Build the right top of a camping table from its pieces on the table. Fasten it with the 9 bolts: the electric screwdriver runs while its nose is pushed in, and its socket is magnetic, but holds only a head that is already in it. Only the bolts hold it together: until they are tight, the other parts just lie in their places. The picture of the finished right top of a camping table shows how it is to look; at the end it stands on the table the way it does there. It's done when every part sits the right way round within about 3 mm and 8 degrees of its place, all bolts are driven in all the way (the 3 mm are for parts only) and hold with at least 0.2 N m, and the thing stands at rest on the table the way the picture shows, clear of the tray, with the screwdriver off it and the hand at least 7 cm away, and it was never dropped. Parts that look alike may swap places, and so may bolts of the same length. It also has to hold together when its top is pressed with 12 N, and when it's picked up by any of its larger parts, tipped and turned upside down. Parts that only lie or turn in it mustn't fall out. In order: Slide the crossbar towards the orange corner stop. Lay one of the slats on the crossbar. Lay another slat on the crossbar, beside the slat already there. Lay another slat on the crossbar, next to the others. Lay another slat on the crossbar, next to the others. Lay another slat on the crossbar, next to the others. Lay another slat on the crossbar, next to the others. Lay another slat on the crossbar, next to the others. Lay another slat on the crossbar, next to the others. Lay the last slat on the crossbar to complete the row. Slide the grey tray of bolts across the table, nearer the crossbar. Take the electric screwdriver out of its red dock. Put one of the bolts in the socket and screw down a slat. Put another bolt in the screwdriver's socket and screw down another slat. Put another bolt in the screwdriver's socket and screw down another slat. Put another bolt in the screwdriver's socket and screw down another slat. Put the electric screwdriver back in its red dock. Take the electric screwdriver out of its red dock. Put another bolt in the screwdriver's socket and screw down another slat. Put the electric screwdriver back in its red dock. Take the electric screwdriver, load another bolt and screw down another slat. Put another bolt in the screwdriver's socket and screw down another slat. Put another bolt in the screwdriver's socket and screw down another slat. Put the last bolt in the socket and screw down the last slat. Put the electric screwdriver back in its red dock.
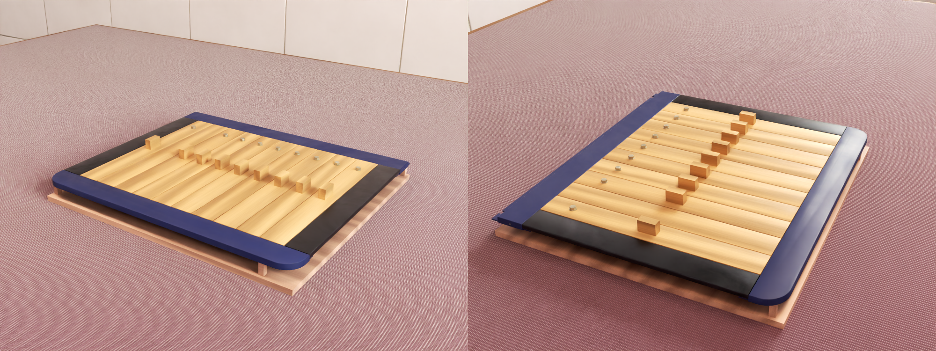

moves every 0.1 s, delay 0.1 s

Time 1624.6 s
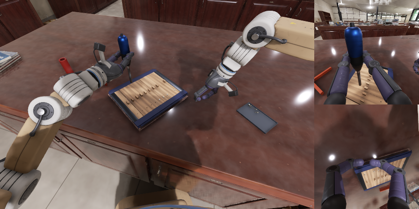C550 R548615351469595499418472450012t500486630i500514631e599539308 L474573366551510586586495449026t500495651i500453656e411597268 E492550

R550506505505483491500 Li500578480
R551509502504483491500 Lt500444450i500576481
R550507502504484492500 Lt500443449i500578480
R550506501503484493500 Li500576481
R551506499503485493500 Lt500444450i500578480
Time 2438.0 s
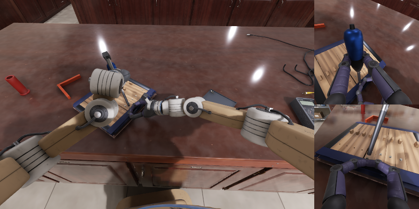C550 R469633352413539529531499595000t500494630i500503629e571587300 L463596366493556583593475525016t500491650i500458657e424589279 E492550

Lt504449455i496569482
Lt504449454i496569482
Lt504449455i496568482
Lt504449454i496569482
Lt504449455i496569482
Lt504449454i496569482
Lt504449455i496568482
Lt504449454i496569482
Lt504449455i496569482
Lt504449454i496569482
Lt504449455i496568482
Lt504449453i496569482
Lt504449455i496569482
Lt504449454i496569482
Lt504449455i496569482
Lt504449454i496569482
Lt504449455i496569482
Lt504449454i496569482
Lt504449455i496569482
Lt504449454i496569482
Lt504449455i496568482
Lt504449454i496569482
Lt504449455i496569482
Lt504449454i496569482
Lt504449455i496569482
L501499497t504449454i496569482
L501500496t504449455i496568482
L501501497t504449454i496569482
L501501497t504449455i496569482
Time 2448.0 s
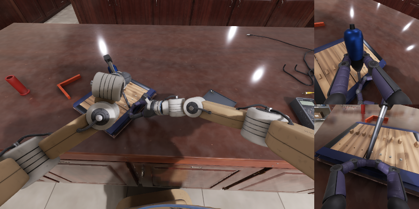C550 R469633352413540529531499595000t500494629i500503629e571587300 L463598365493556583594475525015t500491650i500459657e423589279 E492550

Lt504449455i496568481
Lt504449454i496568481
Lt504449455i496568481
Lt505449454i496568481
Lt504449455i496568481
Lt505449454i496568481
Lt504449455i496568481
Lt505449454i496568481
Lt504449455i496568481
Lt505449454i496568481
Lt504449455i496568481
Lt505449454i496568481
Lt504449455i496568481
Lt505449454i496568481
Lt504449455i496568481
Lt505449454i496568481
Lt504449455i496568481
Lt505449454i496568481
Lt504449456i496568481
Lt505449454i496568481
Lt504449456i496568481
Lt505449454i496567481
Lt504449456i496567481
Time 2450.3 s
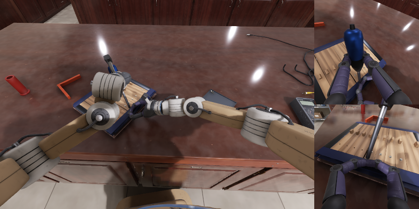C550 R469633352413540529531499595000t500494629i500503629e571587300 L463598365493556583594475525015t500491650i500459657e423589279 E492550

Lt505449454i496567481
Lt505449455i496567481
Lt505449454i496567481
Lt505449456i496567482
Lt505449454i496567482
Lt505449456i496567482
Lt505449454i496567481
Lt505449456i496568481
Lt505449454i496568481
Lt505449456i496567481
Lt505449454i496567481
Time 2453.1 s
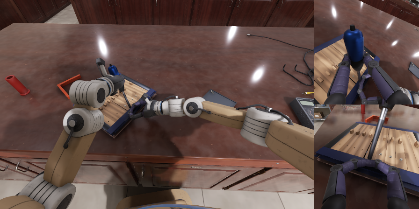C550 R468633352413540529531499595000t500494629i500503629e571587300 L463598364516550585594466503015t500491650i500460657e433604262 E492550

Ri500491495 Lt504449455i496567482
Rt500507496 Lt504450456i496567482
Ri500490494 Lt504449455i496567482
Rt500508495i500489493 Lt504450456i496567482
Ri500488493 Lt504449455i496567482
Rt500509494i500488492 Lt504450456i496567482
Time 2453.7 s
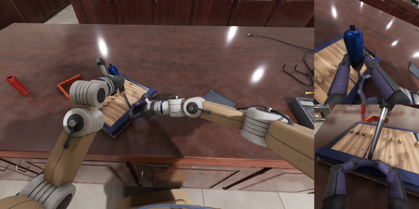C550 R468633352413540529531499595000t500494629i500503629e571587300 L463598364515550585594466503015t500491650i500460657e433604262 E492550

Ri500487492 Lt504449455i496567482
Rt500510494i500486491 Lt504450456i496567482
Rt500510493i500486490 Lt504449455i496567482
Rt500511493i500485490 Lt504450456i496567482
Rt500511492i500484489 Lt504449455i496567482
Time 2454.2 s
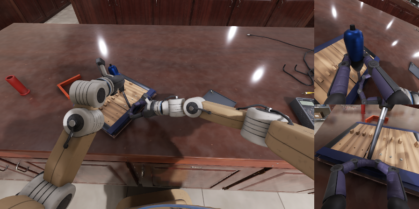C550 R468633352413540529531499595000t500495629i500502629e571587300 L463598364515550585594466503015t500491650i500460657e433604262 E492550

Lt504450457i496567482
Rt500508495i500489493 Lt504449455i496567482
Lt504450457i496567482
Ri500488492 Lt504449455i496567482
Rt500509494 Lt504450457i496567482
Ri500487491 Lt504449456i496567482
Rt500510494i500486491 Lt504450457i496567481
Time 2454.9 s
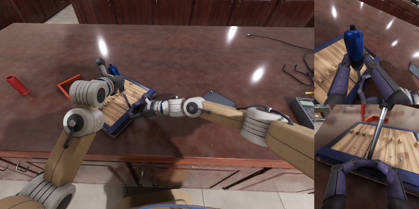C550 R468633352413540529531499595000t500495629i500502629e571587300 L463598364515550585594466503015t500491650i500460657e433604262 E492550

Rt500510493i500486490 Lt504449456i496567481
Ri500485490 Lt504450457i496567481
Lt504449455i496567481
Rt500511492i500485489 Lt504450457i496567481
Ri500484489 Lt504449455i496567482
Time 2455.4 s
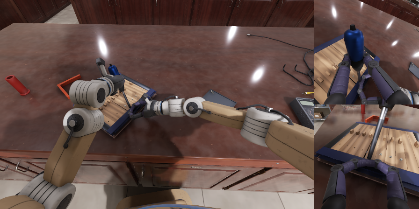C550 R468633352413540529531499595000t500495629i500502629e571587300 L463598364515550585594466503015t500491650i500460657e433604262 E492550

Rt500511493i500485490 Lt504450457i496567482
Rt500510493i500486490 Lt504449455i496567482
Rt500508495i500489493 Lt504450457i496567481
Rt500504498i500494497 Lt504449455i496568481
Lt504450457i496568481
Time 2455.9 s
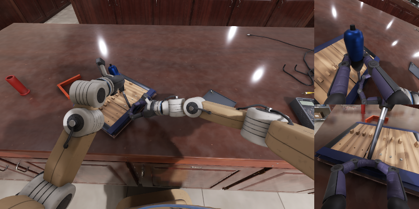C550 R468633352413540529531499595000t500495630i500503629e571587300 L463598364515550585594466503015t500491650i500460657e433604262 E492550

Lt504449455i496567481
R499500499t500505497i500493496 Lt504450457i496567481
Lt504449455i496567481
Rt500506496i500492495 Lt504450457i496567481
Rt500507496i500491495 Lt504449455i496567481
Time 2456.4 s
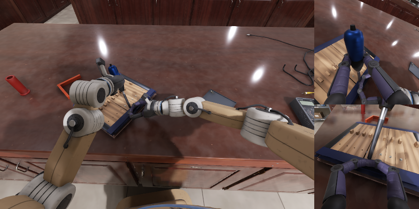C550 R468633352413539529531499595000t500495630i500503629e571587300 L463598364515550585594466503015t500491650i500460657e433604262 E492550

Ri500490494 Lt504450457i496567481
Rt500508495i500489493 Lt504449455i496567481
Lt504450457i496567481
Lt504449455i496567481
Rt500509494i500488492 Lt504450457i496567481
Ri500487492 Lt504449455i496567481
Ri500486491 Lt504450457i496567481
Rt500510493 Lt504449455i496567481
Ri500486490 Lt504450457i496567481
Ri500485490 Lt504449455i496567481
Rt500511492i500485489 Lt504450457i496567481
Ri500484489 L499497499t504449456i496567481
Ri500484488 L499496500t504450457i496567481
R500499499t500512492i500483488 L500495500t504449455i496567481e498498504
Rt500512491i500482487 L500496499t504450457i496567481e492498504
Lt504449455i496567481e489498504
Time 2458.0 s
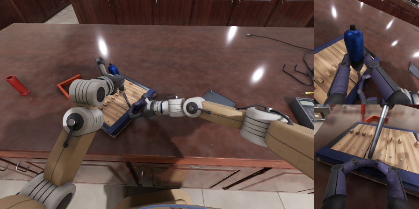C550 R468633352413539529531499595000t500495629i500503629e571587300 L463597364515550585594466503015t500491650i500460657e433604263 E492550

Rt500509493i500486490 L498495499t504450457i496567481
Rt500500497i500498496 L497490501t504449455i496567481
R500498499t500492500i500510501 L497485503500501501500t504450457i496567481
Rt500490501i500512502 L498482504501502501500t504449455i496567481e506495508
R500496498 L499481503503504502500t504450457i496567481
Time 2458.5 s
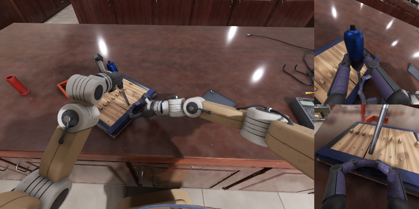C550 R468633352413540529531499595000t500491629i500507629e571587300 L462593365516550585594467502015t500491650i500460657e431602265 E492550

R501494498t500494501i500506501 L502481502505506503500t504449455i496567481
R504492498 L506481501508509504500t504450457i496567481
R507490497t500499500 L509481500510512505500t504449455i496567481e516501496
R511489496t500501500 L512482499512514505500t504450457i496567481e508500498
R514489495 L513482499513515506500t504449455i496567481e497498503
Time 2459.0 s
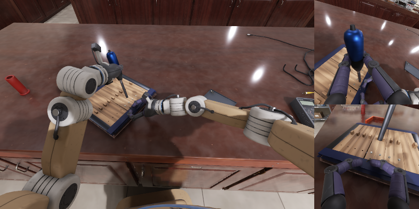C550 R470631352413540529531499595015t500483630i500515631e574586300 L464585367524542587595472487015t500491650i500460657e436602265 E492550

R518490494 L514483499513515506500t504450457i496567481e492497506
R520490492 L512484499513515506500t504449455i496567481
R520490492 L511486498511514505500t504450457i496567481
R516492494 L510488498509512505500t504449455i496567481
R511494496 L507490499507508503500t504450457i496567481
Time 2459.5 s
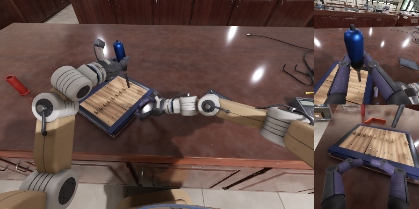C550 R480626348413540529531499595014t500484630i500515631e586585298 L472577367545525586589489456015t500491650i500460657e434600267 E492550

R507496497e507495501 L503493499504505502500t504449455i496567481
R504497497 L501496499502503501500t504450457i496567481
Lt504449455i496567481
Lt504450457i496567481
Lt504449455i496567481
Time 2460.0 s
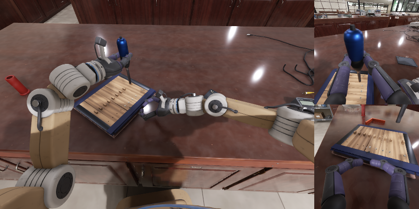C550 R483625348413540529531499595014t500484630i500515631e589584298 L473575367550521584586494450015t500491650i500460657e433600268 E492550

Lt504450457i496567481
Lt504449455i496567481
Lt504450457i496567481
Lt504449455i496567481
Lt504450457i496567481
Lt504449455i496567481
Lt504450457i496567481
Lt504449455i496567481
Lt504450457i496567481
Lt504449455i496567481
Lt504450457i496567481
Lt504449455i496567481
Lt504450457i496567481
Lt504449455i496567481
Lt504450457i496567481
Lt504449455i496567481
Lt504450457i496567481
Lt504449455i496567481
Lt504450457i496567481
Lt504449455i496567481
Lt504450457i496567481
Lt504449455i496567481
Lt504450457i496567481
Lt504449455i496567481
Lt504450457i496567481
Lt504449455i496567481
Lt504450457i496567481
Lt504449455i496567482
Lt504450457i496567482
Lt504449455i496567481
Lt504450457i496567481
Lt504449455i496567481
Lt504450457i496567481
Lt504449455i496567481
Lt504450457i496566481
Lt504449455i496566481
Lt504450457i496566482
Lt504449455i496566482
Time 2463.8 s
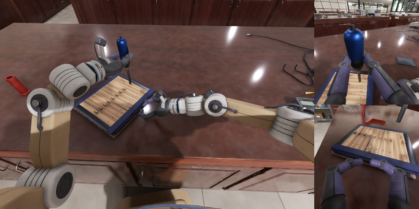C550 R483625348413539529531499595014t500484630i500515631e589584298 L473575367550521584586494450015t500491650i500460657e433600268 E492550

Lt504450457i496566482
Lt504449455i496566482
Lt504450457i496566482
Lt504449456i496566482
Lt504450457i496566482
Lt504449456i496566482
Lt504450457i496566482
Lt504449456i496566482
Lt504450457i496566482
Lt504449456i496566482
Lt504450457i496566482
Lt504449456i496566482
Lt504450457i496566482
Lt504449456i496566482
Lt504450457i496566482
Lt504449456i496566482
Lt504450457i496566482
Lt504449456i496566482
Lt504450457i496566482
Lt504449456i496566482
Lt504450457i496566482
Lt504449456i496566482
Lt504450457i496566482
Lt504449456i496566482
Lt504450457i496566482
Lt504449456i496566482
Lt504450457i496566482
Lt504449456i496566482
Lt504450457i496566482
Lt504449456i496566482
Lt504450457i496566482
Lt504449456i496566482
Lt504450457i496566482
Lt504449456i496566482
Lt504450457i496566482
Lt504449456i496566482
Lt504450457i496566482
Lt504449456i496566482
Lt504450457i496566482
Lt504449456i496566482
Lt504450457i496566482
Lt504449456i496566482
Lt504450457i496566482
Lt504449456i496566482
Lt504450457i496566482
Lt504449456i496566482
Lt504450457i496566482
Lt504449456i496566482
R499498499 Lt504450457i496566482
R499495499 Lt504449456i496566482
R500491499 Lt504450457i496566482
R500488499 Lt504449456i496566482
R500487499 Lt504450457i496566482
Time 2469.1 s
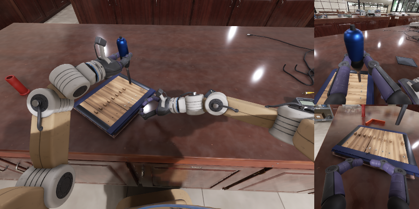C550 R483623347413540529531499595014t500484630i500515631e589583299 L473575367550521584586494450015t500491650i500460657e433600268 E492550

R500487499 Lt504449456i496566482
R500489499 Lt504450457i496566482
R500493499 Lt504449456i496566482
Lt504450457i496566482
Lt504449456i496566482
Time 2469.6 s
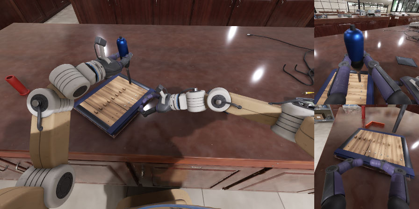C550 R483618347413540529531499595014t500484630i500515631e590581299 L473575367550521584586494450015t500491650i500460657e433600268 E492550

Lt504450457i496566482
Lt504449456i496566482
Lt504450457i496566482
Lt504449456i496566482
Lt504450457i496566482 B502507503
Lt504449456i496566482 B505518508
Lt504450457i496566482 B508532514
Lt504449456i496566482 B511543519
Lt504450457i496566482 B513552524
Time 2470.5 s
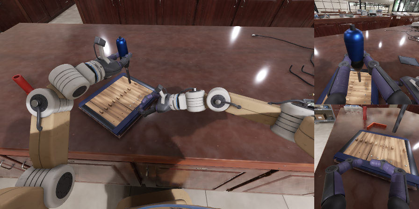C550 R482618348413539529531499595014t500484630i500515631e585581301 L472575367550521584586494450015t500491650i500460657e428600268 E492550

Lt504449456i496566482 B515558527
Lt504450457i496566482 B516563528
Lt504449456i496566482 B515563528
Lt504450457i496566482 B515561527
Lt504449456i496566482 B513553524
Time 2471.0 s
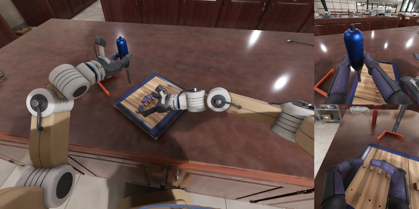C550 R483618347413540529531499595014t500484630i500515631e587581300 L473575367550521584586494450015t500491650i500460657e430600268 E492550

Lt504450457i496566482 B511544520
Lt504449456i496566482 B509532515
Lt504450457i496566482 B506520509
Lt504449456i496566482
Lt504450457i496566482
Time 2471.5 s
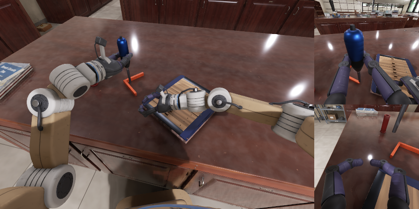C550 R483618347413540529531499595014t500484630i500515631e592581299 L474575367550521584586494450015t500491650i500460657e434600268 E492550

Lt504449456i496566482
Lt504450457i496566482
Lt504449456i496566482
Lt504450457i496566482
Lt504449456i496566482
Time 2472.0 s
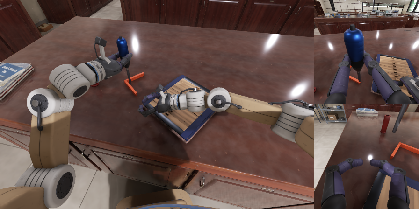C550 R483618347413540529531499595014t500484630i500515631e590581299 L473575367550521584586494450015t500491650i500460657e433600268 E492550

Lt504450457i496566482
Lt504449456i496566482
Lt504450457i496566482
Lt504449456i496566482
Lt504450457i496566482
Lt504449456i496566482
Lt504450457i496566482
Lt504449456i496566482
Lt504450457i496566482
Lt504449456i496566482
Lt504450457i496566482
L499498499t504449456i496566482
L497498500500499500500t504450457i496566482
L493498502500498500500t504449456i496566482
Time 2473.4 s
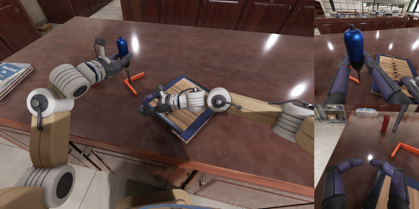C550 R483618347413539529531499595014t500484630i500515631e590581299 L473575367550521584586494450015t500491650i500460657e433600268 E492550

L487497506500496500500t504450457i496566482
L481497510500494500500t504449456i496566482
L476497514500492500500t504450457i496566482
L471498516500491501500t504449456i496566483
L468497518499490501500t504450457i496566483
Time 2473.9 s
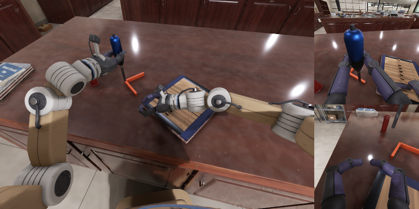C550 R483618347413540529531499595014t500484630i500515631e590581299 L466574372543521588590494457015t500491650i500460657e431599269 E492550

L465497520499489500500t504449456i496566482
L466496520500489500500t504450457i496567482
L467496518500490500500t504449456i496567482
L466495519499489500500t504450457i496567482
L466496519499489500500t504449456i496567481
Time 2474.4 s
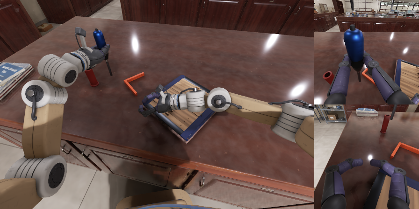C550 R483618347413540529531499595014t500484630i500515631e590581299 L449574383527523593596493474015t500491650i500459657e427596273 E492550

L466496519500489501500t504450457i496567481
L468496519500489501500t504449456i496567481e488487511
L467496520499489500500t504450457i496566481
L466497519499489500500t504449455i496566481
L468497518500489500500t504450457i496566481
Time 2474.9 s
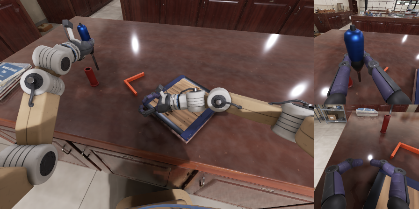C550 R483618347413540529531499595014t500484630i500515631e591581299 L431573394509524597599493492014t500492650i500461657e422590278 E492550

L470497517500490501500t504449456i496566481
L475496514500492501500t504450457i496566481
L480496511500493500500t504449456i496566481
L487497507500495500500t504450457i496566481
L493498503500497500500t504449456i496566481
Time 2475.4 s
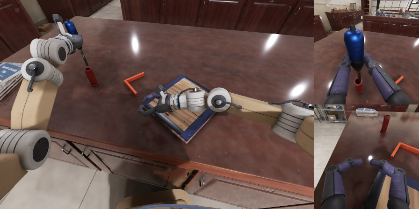C550 R483618347413540529531499595014t500484630i500515631e591581299 L417573403494525597599493508014t500491650i500461657e420582284 E492550

L497497501t504450457i496566481
L500497499t504449456i496566481
Lt504450457i496566481
Lt504449456i496566481
Lt504450457i496566481
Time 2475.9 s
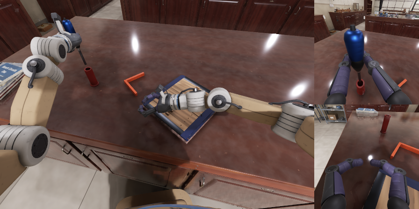C550 R483618347413540529531499595014t500484630i500515631e591581299 L415572405491525596599493511014t500491650i500461657e420581285 E492550

Lt504449456i496566481
Lt504450457i496566482
Lt504449456i496566482
Lt504450457i496566482
Lt504449456i496566481
Lt504450457i496567481
Lt504449456i496567481
Lt504450457i496566481
L500500498499500501500t504449456i496566481
L500502499t504450457i496566481
L501506499t504449456i496566481
L501511499499500500500t504450457i496566481
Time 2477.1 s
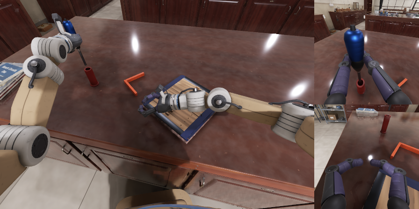C550 R483618347413540529531499595014t500484630i500515631e591581299 L415573405491526596599493511014t500491650i500461657e420581285 E492550

L501515498t504449456i496566481
L500517498t504450457i496566481
L500523498t504449456i496566481
L500528498t504450457i496566482
L500531498t504449456i496566482e499504497
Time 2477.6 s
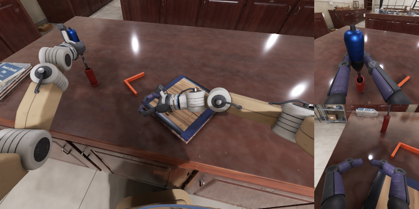C550 R483618347413540529531499595014t500484630i500515631e591581299 L415583405491527596599493511014t500491650i500461657e420583283 E492550

L500529498t504450457i496566482
L500527498t504449456i496566481
L501521498t504450457i496567481
L501513498t504449456i496567481
L500506498t504450457i496566481
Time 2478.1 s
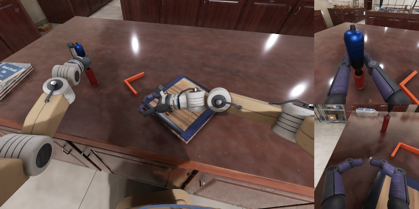C550 R483618347413540529531499595014t500484630i500515631e591581299 L415599405491527596599493511014t500491650i500461657e421586281 E492550

Lt504449456i496566481
L500498498t504450457i496566481
Lt504449456i496566481
Lt504450457i496566481
Lt504449456i496566481
L500498498t504450457i496566481
L500500498t504449456i496566481
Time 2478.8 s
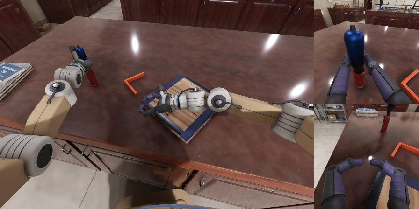C550 R483618347413540529531499595014t500484630i500515631e591581299 L415601405491527596599493511014t500491650i500461657e421586281 E492550

L500502498t504450457i496566481
L500502498t504449456i496566482
L500502498t504450457i496566482
L501501498t504449456i496566482
L501501498t504450457i496566481
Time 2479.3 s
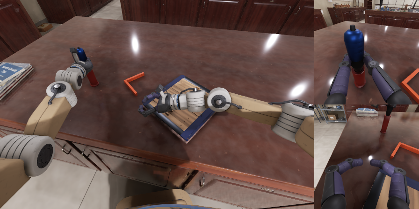C550 R483618347413540529531499595014t500484630i500515631e591581299 L415603405491527596599493511015t500491650i500460657e421586281 E492550

L500501498t504450456i496567481
L500500498t504450458i496567481
L500499498t504450456i496566481
L501500498t504450458i496566481
L501500498t504450456i496566481
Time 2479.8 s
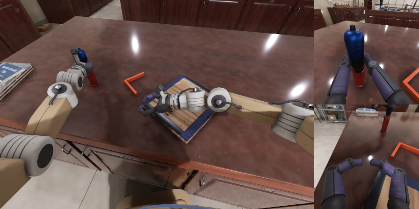C550 R483618347413540529531499595014t500484630i500515631e591581299 L415604405491527596599493511014t500491650i500461657e422586281 E492550

L501500498t504450458i496566481
Lt504450456i496566481
L500498498t504450458i496566481
Lt504450456i496566481
Lt504450458i496566482
Lt504450456i496566482
